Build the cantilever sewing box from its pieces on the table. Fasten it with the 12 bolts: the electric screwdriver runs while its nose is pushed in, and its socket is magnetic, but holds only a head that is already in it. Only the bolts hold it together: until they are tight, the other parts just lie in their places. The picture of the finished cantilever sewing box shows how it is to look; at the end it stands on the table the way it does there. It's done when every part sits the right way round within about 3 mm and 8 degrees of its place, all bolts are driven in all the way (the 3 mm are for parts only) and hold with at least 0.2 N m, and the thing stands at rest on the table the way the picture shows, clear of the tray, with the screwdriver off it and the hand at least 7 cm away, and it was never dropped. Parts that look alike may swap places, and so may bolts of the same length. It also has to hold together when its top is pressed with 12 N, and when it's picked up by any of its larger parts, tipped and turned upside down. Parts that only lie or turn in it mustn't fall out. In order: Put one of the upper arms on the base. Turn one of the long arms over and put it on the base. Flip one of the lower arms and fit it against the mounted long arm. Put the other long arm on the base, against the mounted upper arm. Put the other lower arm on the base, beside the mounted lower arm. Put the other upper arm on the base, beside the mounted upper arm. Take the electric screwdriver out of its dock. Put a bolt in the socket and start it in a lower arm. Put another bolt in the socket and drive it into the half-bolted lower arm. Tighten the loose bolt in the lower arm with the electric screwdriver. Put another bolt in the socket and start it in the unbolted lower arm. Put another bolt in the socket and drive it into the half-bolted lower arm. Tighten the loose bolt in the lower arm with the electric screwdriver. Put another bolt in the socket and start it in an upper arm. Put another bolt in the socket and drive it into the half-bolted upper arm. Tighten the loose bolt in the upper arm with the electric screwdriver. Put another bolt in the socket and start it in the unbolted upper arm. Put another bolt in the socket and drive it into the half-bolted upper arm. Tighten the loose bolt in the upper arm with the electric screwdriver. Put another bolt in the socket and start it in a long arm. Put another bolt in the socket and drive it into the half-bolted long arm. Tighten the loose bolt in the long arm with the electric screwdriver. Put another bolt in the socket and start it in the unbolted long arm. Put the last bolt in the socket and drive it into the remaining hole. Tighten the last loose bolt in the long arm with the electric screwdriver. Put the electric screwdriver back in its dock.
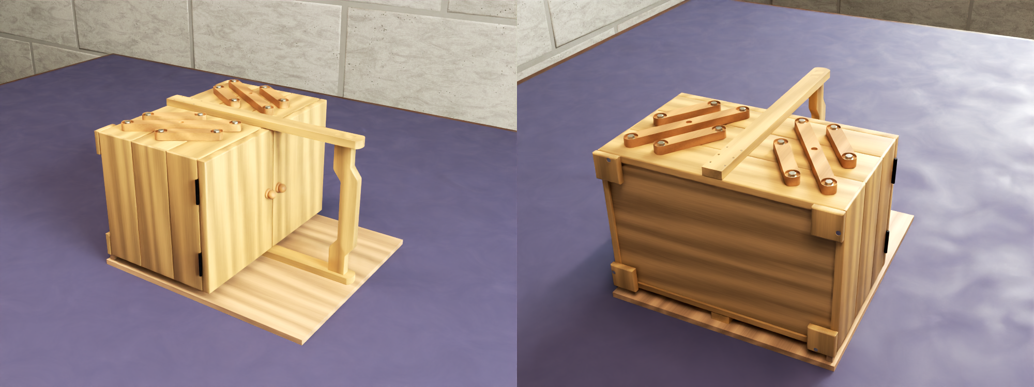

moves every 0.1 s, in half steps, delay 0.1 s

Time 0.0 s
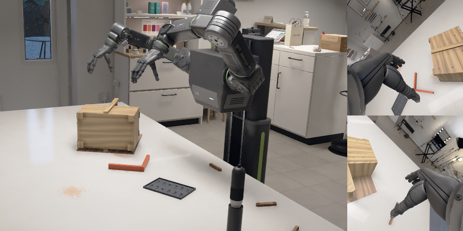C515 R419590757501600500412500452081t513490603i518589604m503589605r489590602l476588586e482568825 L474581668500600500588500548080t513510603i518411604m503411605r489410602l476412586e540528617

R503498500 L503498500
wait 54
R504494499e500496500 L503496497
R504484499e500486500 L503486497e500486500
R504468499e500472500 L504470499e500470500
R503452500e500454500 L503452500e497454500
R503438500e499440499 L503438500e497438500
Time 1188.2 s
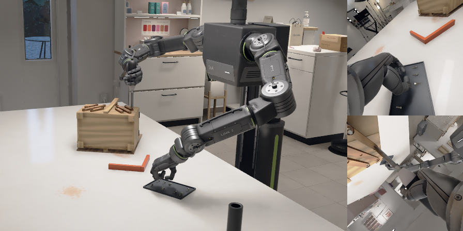C515 R455587685459518411590523463000t514541601i518546604m504529599r489539603l477539591e478565801 L496653599504597522599500485003t514472591i515449592m506463562r491466555l482468550e583577588

hold
Rl499498499
hold
hold
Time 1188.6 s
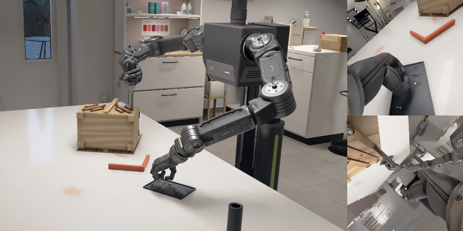C515 R455587685459518411590523464000t514541601i518546604m504529599r489539603l477539590e478565801 L496653599504597522599500485003t514472591i515449592m506463562r491466555l482468550e583577588

hold
hold
hold
hold
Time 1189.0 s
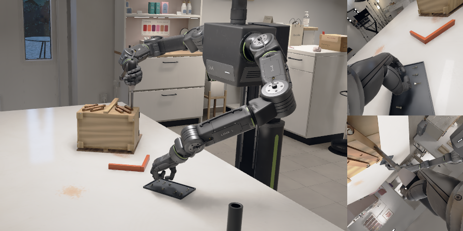C515 R455587685459518411590523463000t514541601i518546604m504529599r489539603l477539590e478565801 L496653599504597522599500485003t514472591i515449592m506463562r491466555l482468550e583577588

hold
hold
hold
hold
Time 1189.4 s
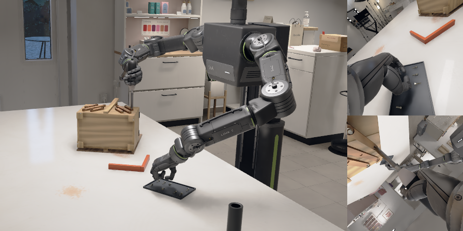C515 R455587685459518411590523463000t514541601i518546604m504529599r489539603l477539590e478565801 L496653599504597522599500485003t514472591i515449592m506463562r491466555l482468550e583577588

hold
hold
hold
hold
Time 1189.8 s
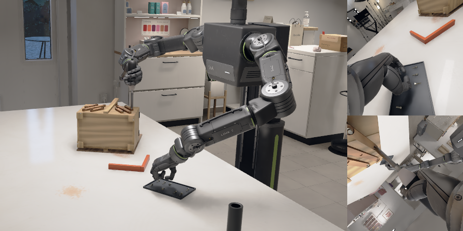C515 R455587685459518411590523463000t514541601i518546604m504529599r489539603l477539590e478565801 L496653599504597522599500485003t514472591i515449592m506463562r491466555l482468550e583577588

Rl498499500
hold
hold
hold
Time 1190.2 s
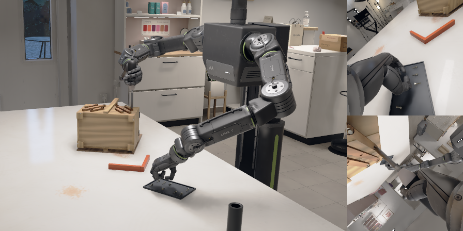C515 R455587685459518411590523463000t514541601i518546604m504529599r489539603l477539591e478565801 L496653599504597522599500485003t514472591i515449592m506463562r491466555l482468550e583577588

Rl499498499
hold
Ri499483492
hold
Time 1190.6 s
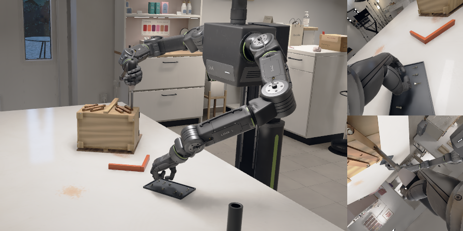C515 R455587685459518411590523463000t514541601i517546604m504529599r489539603l477539590e478565801 L496653599504597522599500485003t514472591i515449592m506463562r491466555l482468550e583577588

hold
Ri500484492
R504498502i501484492
Ri499482491
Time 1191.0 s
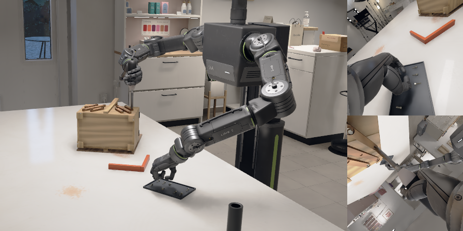C515 R455587685459518411590523463000t515541601i519546604m504529599r489539603l477539590e478565801 L496653599504597522599500485003t514472591i515449592m506463562r491466555l482468550e583577588

Rt504515493i497482490
Ri500483492
Ri499483491
Rt505516492l498499500
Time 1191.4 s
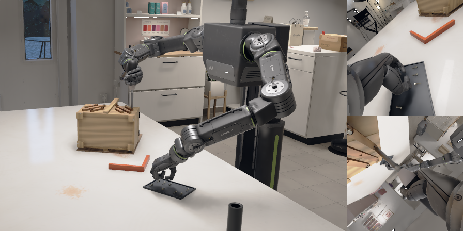C515 R455587685459518411590523463000t514540602i516547604m504529599r489539603l477539590e478565801 L496653599504597522599500485003t514472591i515449592m506463562r491466555l482468550e583577588

Ri501484493
Ri500483492
Ri501484493
R501498501i503486494
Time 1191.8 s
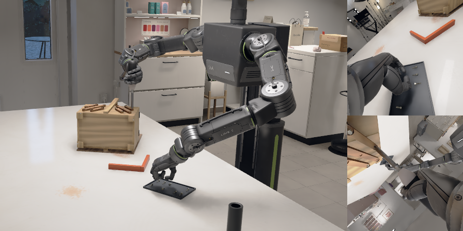C515 R455587685459518411590523463000t514541602i514547604m504529599r489539603l476540591e478565801 L496653599504597522599500485003t514472591i515449592m506463562r491466555l482468550e583577588

Rt504516492
Ri502484493
Ri501482492
hold
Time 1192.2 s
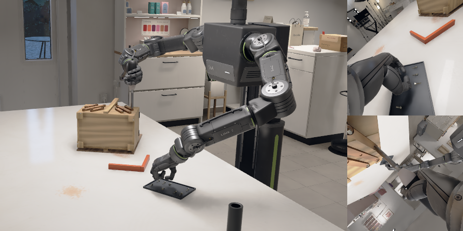C515 R455587685459518411590523463000t514541601i514547604m504529599r489539603l476540591e478565801 L496653599504597522599500485003t514472591i515449592m506463562r491466555l482468550e583577588

Ri503484493
R501496501t503515493l498499500
R501494501i502483492
R500494500i500482491
